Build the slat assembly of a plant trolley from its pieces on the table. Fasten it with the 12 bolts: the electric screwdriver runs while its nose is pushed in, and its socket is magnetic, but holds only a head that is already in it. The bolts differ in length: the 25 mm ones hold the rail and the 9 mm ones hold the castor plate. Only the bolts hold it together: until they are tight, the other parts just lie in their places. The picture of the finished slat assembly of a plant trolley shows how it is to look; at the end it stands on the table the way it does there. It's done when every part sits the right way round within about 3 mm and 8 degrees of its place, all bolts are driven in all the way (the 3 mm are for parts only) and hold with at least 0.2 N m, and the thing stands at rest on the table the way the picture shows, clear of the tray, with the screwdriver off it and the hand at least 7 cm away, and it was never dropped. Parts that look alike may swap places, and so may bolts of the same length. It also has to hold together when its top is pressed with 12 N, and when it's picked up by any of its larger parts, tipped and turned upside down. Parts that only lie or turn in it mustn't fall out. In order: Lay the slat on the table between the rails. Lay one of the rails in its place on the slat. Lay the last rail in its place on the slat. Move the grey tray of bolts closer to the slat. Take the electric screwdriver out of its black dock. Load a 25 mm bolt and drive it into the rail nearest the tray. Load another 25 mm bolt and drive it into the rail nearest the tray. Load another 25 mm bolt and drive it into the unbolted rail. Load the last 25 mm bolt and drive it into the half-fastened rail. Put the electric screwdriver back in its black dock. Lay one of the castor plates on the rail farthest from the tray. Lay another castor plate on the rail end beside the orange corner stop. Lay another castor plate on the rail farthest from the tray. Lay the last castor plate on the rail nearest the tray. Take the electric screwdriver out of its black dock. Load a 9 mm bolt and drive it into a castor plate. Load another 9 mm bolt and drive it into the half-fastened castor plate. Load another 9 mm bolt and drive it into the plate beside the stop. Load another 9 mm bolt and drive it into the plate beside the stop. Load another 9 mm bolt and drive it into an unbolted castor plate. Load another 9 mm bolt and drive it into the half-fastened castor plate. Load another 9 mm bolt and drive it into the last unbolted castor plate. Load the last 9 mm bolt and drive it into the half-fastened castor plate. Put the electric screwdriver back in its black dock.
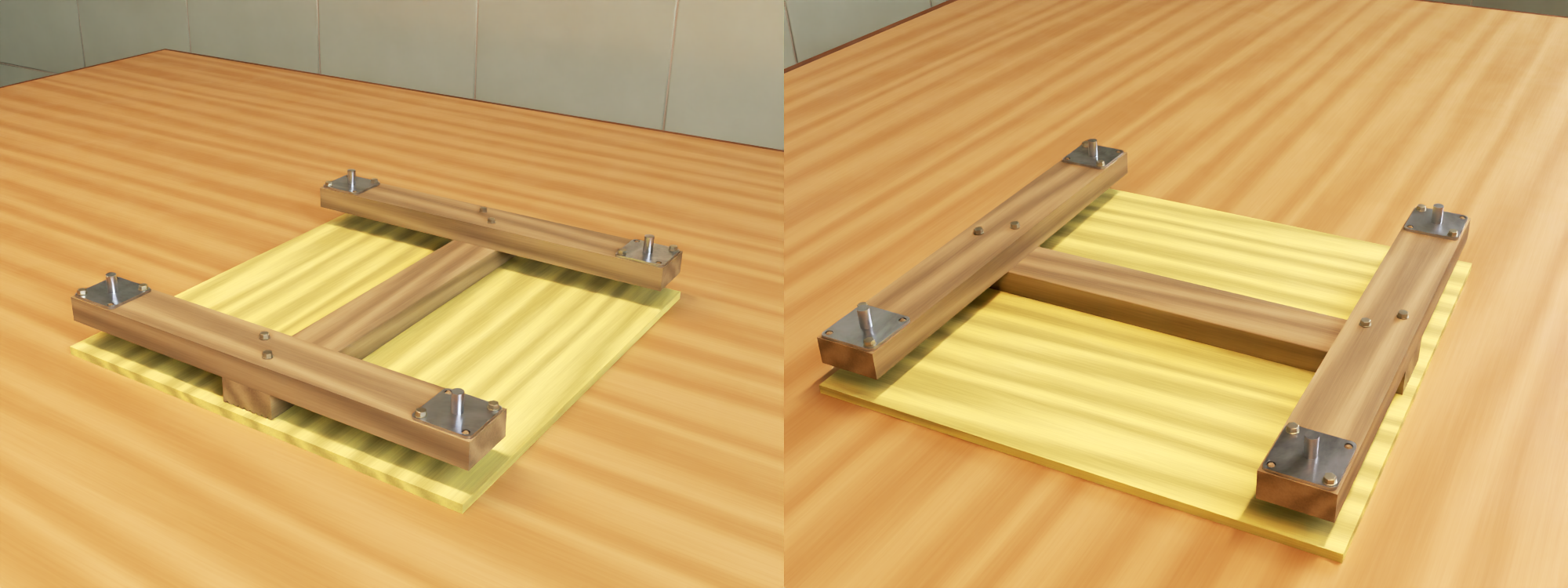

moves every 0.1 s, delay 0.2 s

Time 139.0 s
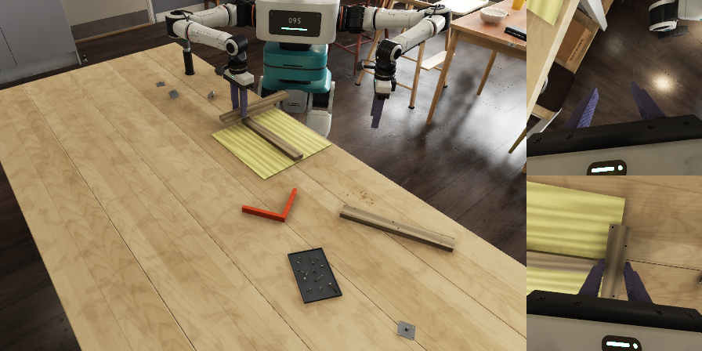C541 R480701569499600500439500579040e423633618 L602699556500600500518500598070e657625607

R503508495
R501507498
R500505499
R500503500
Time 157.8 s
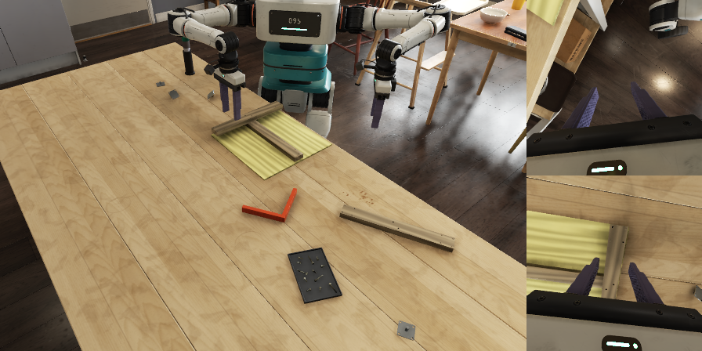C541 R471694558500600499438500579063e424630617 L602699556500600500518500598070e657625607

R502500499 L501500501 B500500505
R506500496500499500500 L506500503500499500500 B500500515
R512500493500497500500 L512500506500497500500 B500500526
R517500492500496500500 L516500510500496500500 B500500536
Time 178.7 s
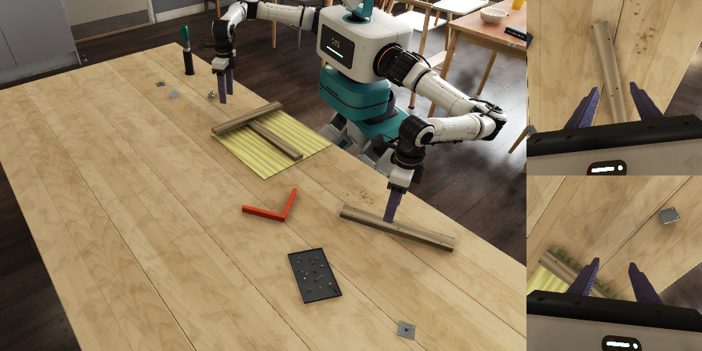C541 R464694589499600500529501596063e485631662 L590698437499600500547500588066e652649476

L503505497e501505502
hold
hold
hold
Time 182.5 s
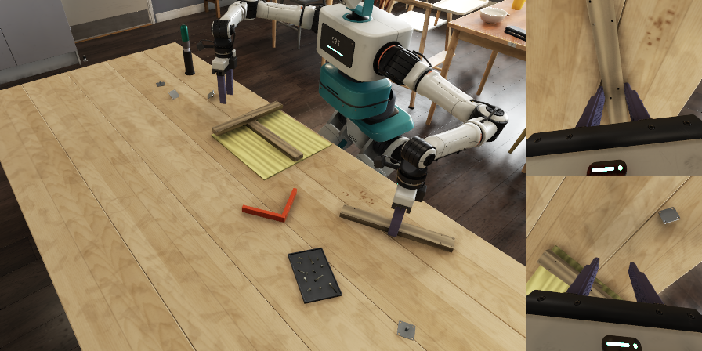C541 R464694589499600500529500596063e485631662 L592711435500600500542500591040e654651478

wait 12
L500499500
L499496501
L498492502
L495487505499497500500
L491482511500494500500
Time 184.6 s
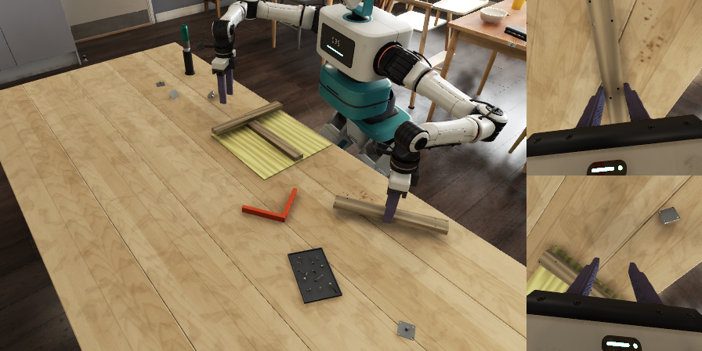C541 R464694589499600500529500596063e485631662 L587703443499600499531501595040e653650477

L466492540501482500500
L465493539501482500500
L466495538501483501500
L467498537501483501500
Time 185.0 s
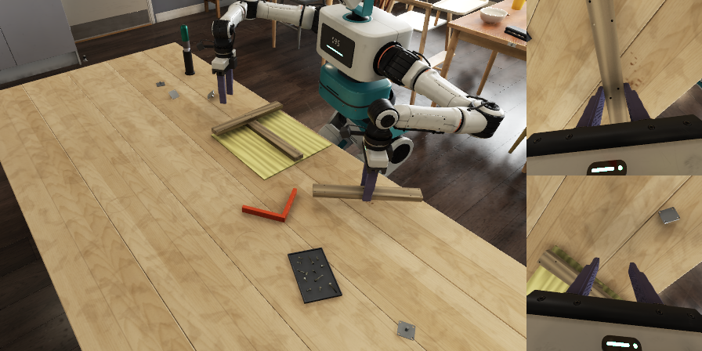C541 R464694589499600500529500596063e485631662 L573698460500600499504501600040e647645473

L468498539501482501500
L468497542501482501500e467475492
L467496543501482501500
L465496542500482501500
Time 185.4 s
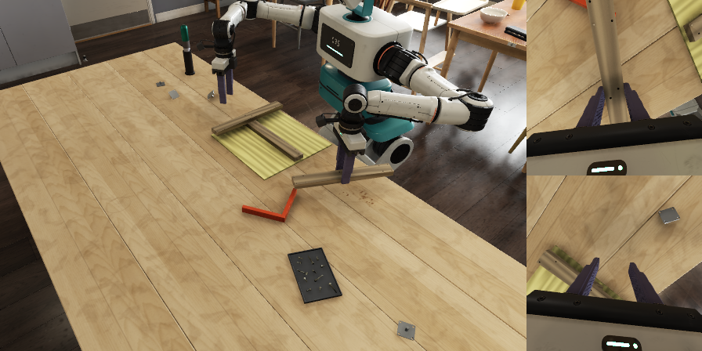C541 R464694589499600500529500596063e485631662 L557697480500600500474500597040e631633467

L466500541500482501500
L468501537501483501500e455478503
L473502531501486501500
L479503525501488501500
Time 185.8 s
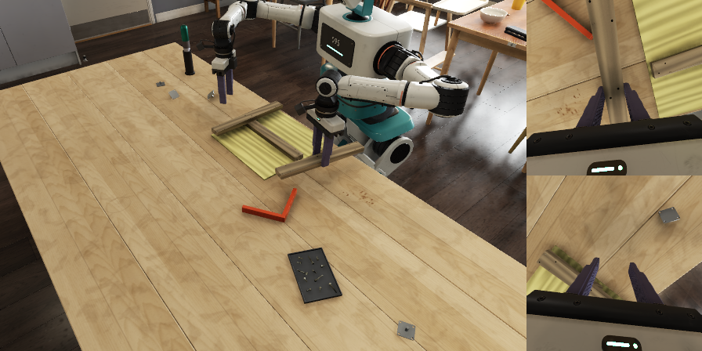C541 R464694589499600500529500596063e485631662 L544697496500600499452501587040e615624466

L487504517501492501500
L493503509500496501500
L496502504
hold
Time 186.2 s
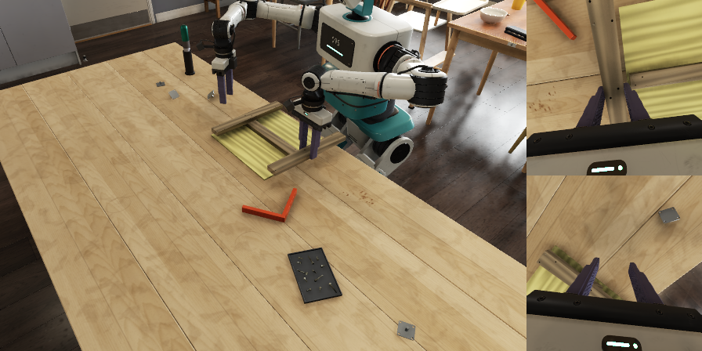C541 R464694589499600500529500596063e485630662 L536698506499600500438500579040e601619469

hold
hold
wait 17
L497500503
L494501507
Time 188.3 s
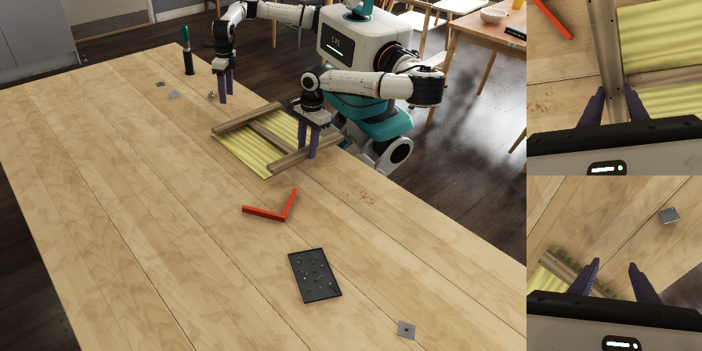C541 R464694589499600500529500596063e485630662 L536699506499600500438499579040e600619469

L490503512501500499500
L488504515e480494507
L487505516
L487506514
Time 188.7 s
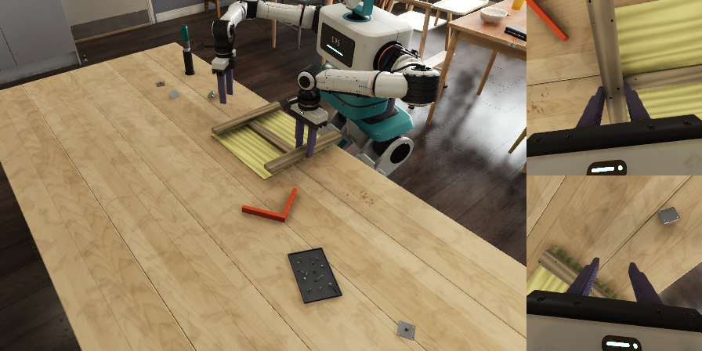C541 R464694589499600500529500596063e485630662 L533699509499600500438500579040e596618470

L491507511
L494508508
L496507505
L498506502
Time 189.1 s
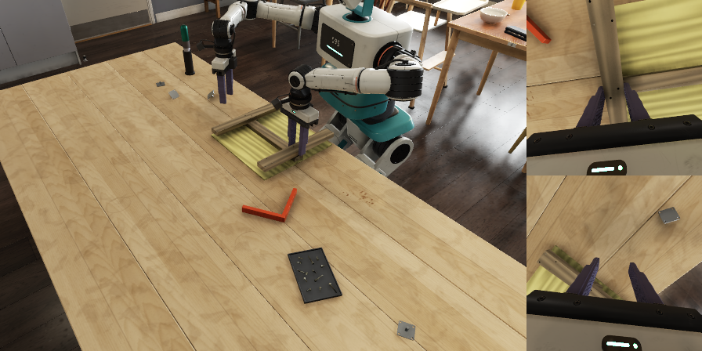C541 R464694589499600500529500596063e485631662 L528703516500600500438500579040e587617473

L500504500
L500503500
hold
L499502500
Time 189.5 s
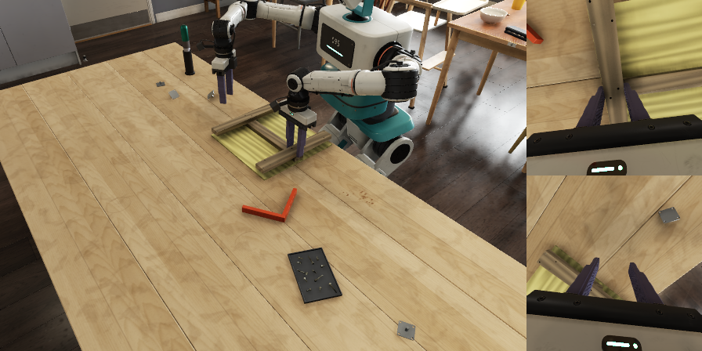C541 R464694589499600500529500596063e485631662 L527705516499600500438499579040e586618473

L499501500501500500500
L500501500
hold
L501502501
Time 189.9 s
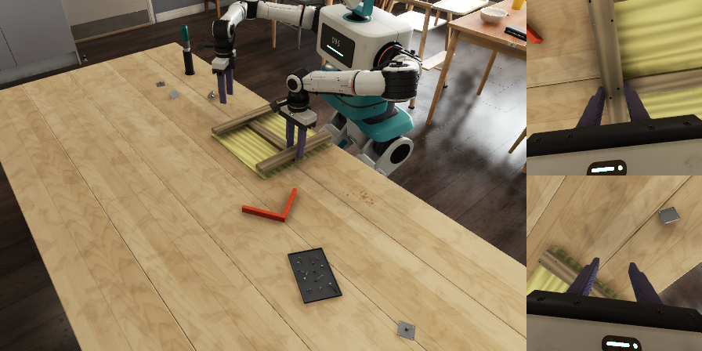C541 R465694589499600500529500596063e485631662 L527705516500600501438499579040e585618473

hold
L501502502
L500502502
hold
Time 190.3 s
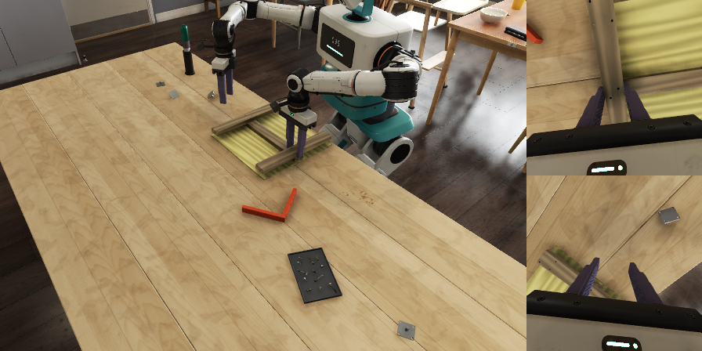C541 R464694589499600500529500596063e485631662 L527705516499600500438499579040e586618473

L499502502
L498501501
hold
L499502500
hold
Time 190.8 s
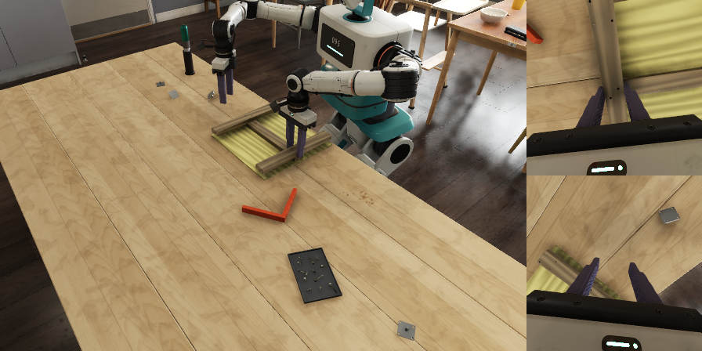C541 R465694589499600500529500596063e485631662 L527705516500600500438500579040e585618473

L500502501
hold
hold
hold
hold
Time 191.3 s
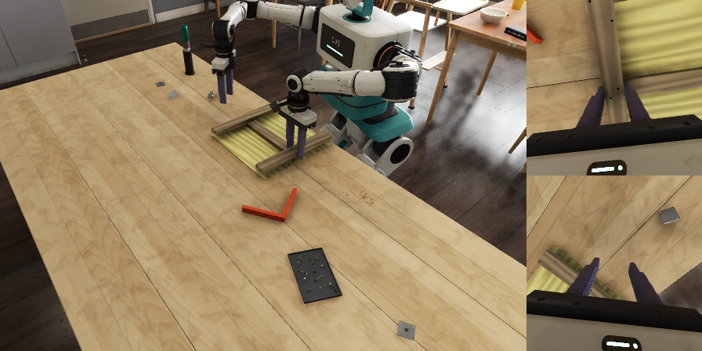C541 R465694589499600500529500596063e485631662 L527705516500600500438500579040e585618473

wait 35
L500503501501500500522
hold
hold
hold
hold
hold
L500500499500500500540
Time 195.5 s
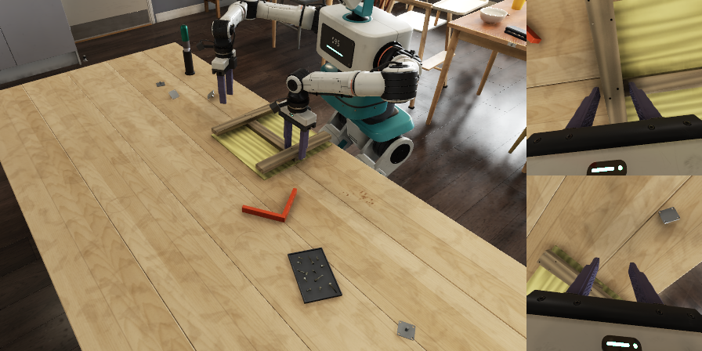C541 R464694589499600500529500596063e485631662 L527706517499600501438499579062e585618473

L500497499500500500540
L500492499499501500540
L500486492499505499523
L501482483498509499500
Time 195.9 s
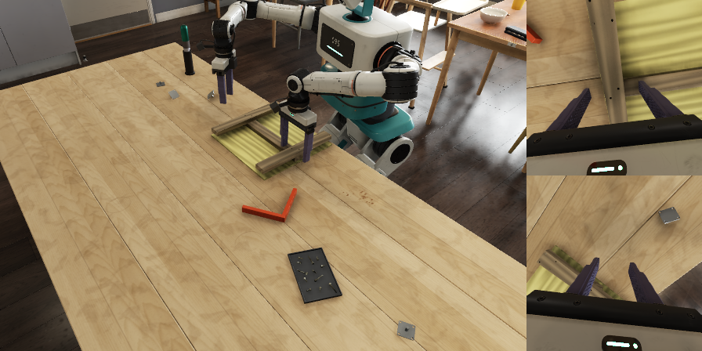C541 R464694589499600500529500596063e485631662 L527704516499600501439499579122e586618473

L501481469497515499500
L500481457495521498500
L500486450495524497500e514499497
L500492446494525497500
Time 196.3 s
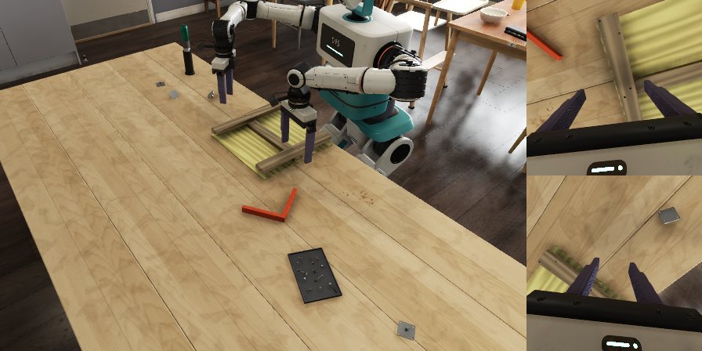C541 R464694589499600500529501596063e485631662 L527696503501600496458504591125e592617471

L502496445494525496500
L504499446494525495500
L504500446495525495500
L503501446495525495500e508503498
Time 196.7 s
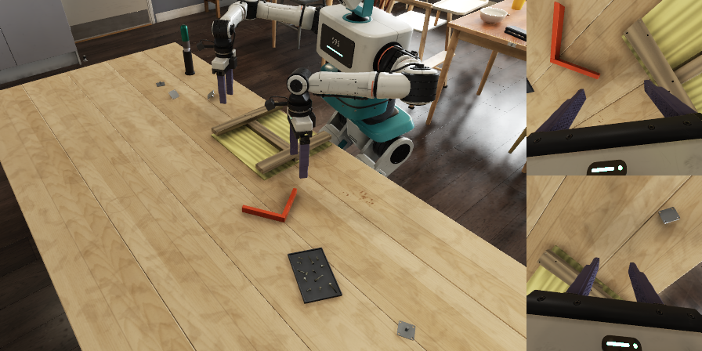C541 R464694589499600500529501596063e485631662 L527693482503599488491512599125e597618470

L503501445494525494500
L503500444494526494500
L504499445495525493500
L504498446495525492500
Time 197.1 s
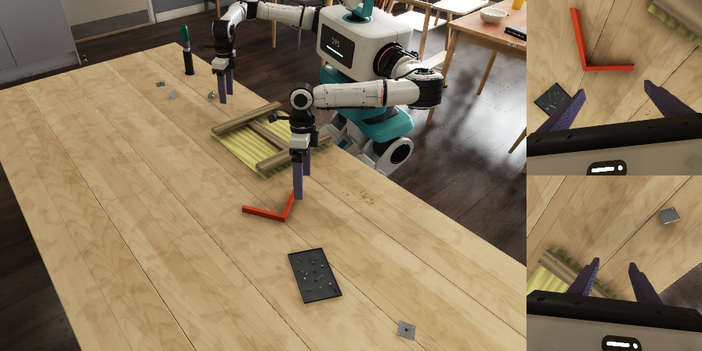C541 R464694589499600500529501596063e485631662 L529694458505598479530518594125e600620469

L503498446495525492500e496500500
L503499446495525491500
L503500446495525491500
L502502445495524491500
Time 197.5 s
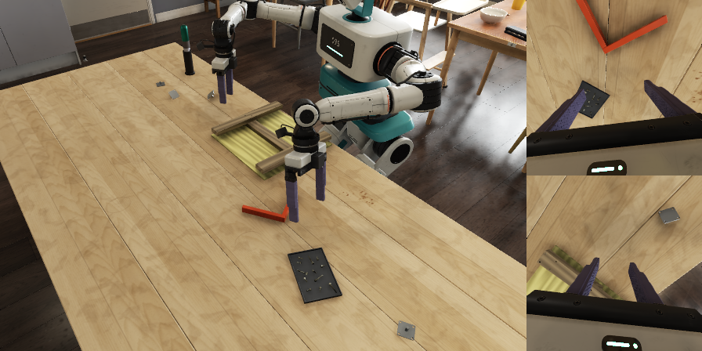C541 R465694589499600500529501596063e485631662 L531693431508595469569517571125e599622468

L501503446495523490500
L499503449496523489500
L499506456496521490500
L500510465496517493500
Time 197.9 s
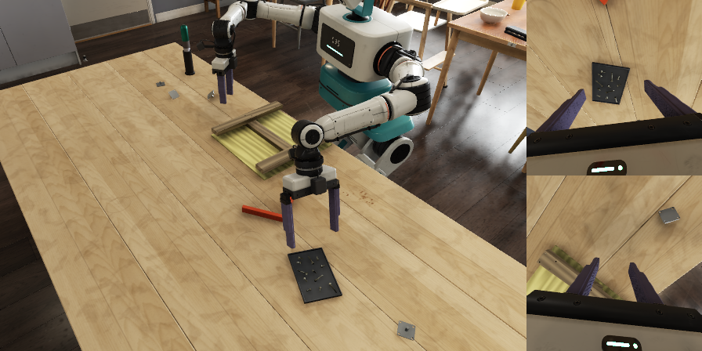C541 R465694589499600500529500596063e485631662 L532694410510592462589509545125e594624469

L500511477497511495500
L498510488498506497500
L497506495499503499500
L498502499
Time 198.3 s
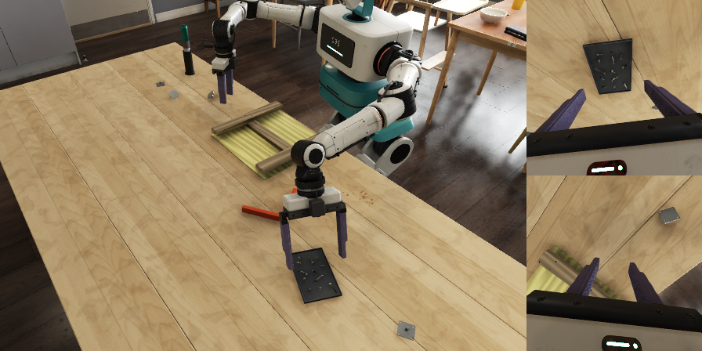C541 R464694589499600500529500596063e485631662 L532698396511589457597500524125e586629470

hold
hold
hold
hold
hold
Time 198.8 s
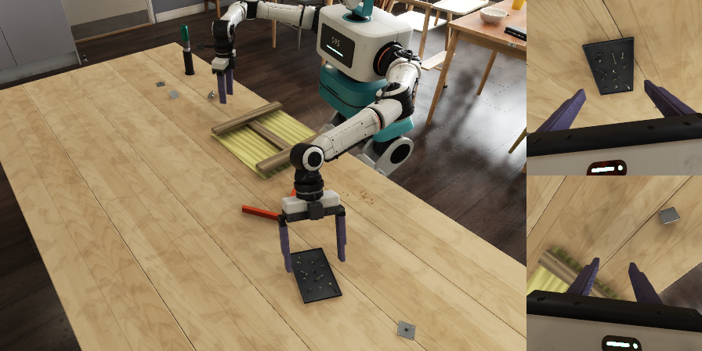C541 R464694589499600500529500596063e485631662 L532699396510589456597500523125e585630471

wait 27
L501505500
L501512500
L501517499
L501518499
L501517500
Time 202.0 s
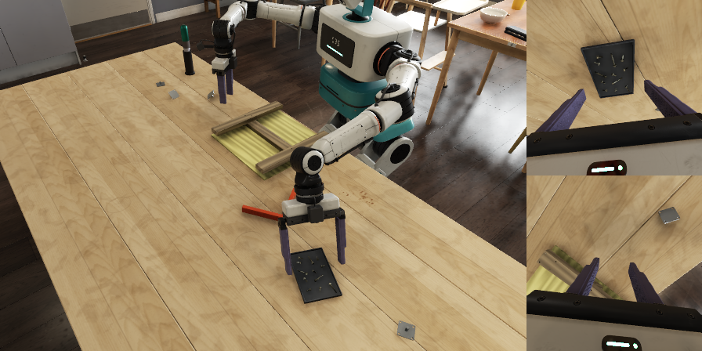C541 R464694589499600500529500596063e485631662 L532704396511589456597500523125e585632470

L500513500
L499509500
L499505500
hold
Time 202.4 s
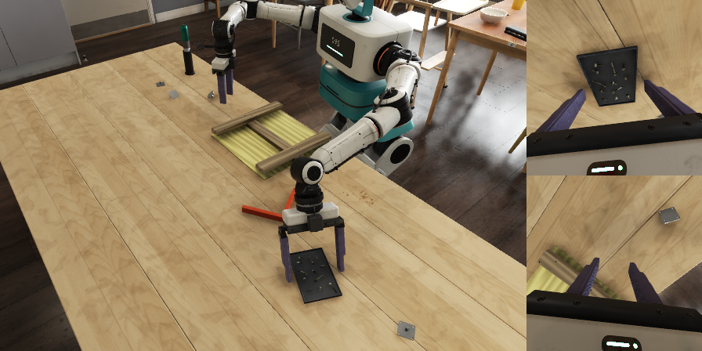C541 R464694589499600500529500596063e485631662 L532709396511589456597500523125e584635470

L500501500
L500501500500500500460
L500500500500500500460
L500500500500500500460
hold
L500500500500500500460
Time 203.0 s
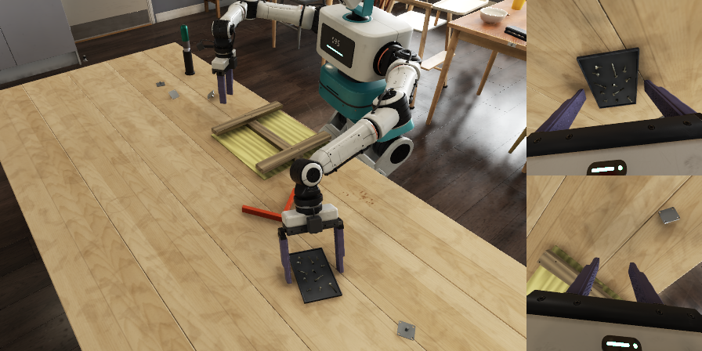C541 R464694589499600500529500596063e485631662 L532710396511589456597500523125e584636470

L500500500500500500490
L500500500500500500490
L500500500500500500490
hold
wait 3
